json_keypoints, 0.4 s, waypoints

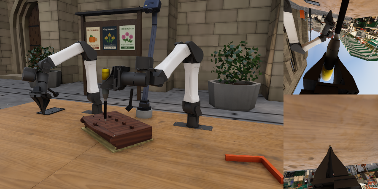R 344 -442 68, 38 17 -91, -34 94 4, 2. L 361 -48 231, 4 -100 3, 100 5 3, 29. Camera 1119 433 368, -91 -37 -19, -38 93 1
{"right": {"points": [298.7, -462.3, 176.8, 348.1, -451.8, 67.4, 340.6, -431.3, 68.1]}, "left": {"points": [355.9, 71.8, 226.7, 385.6, -46.9, 231.2, 336.7, -49.1, 229.8]}}

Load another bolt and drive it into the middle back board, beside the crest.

{"right": {"points": [313.2, -396.7, 185.3, 367.9, -365.7, 82.6, 362.0, -347.1, 87.0]}, "left": {"points": [355.8, 71.8, 226.5, 383.3, -47.0, 231.0, 339.0, -49.0, 229.7]}}
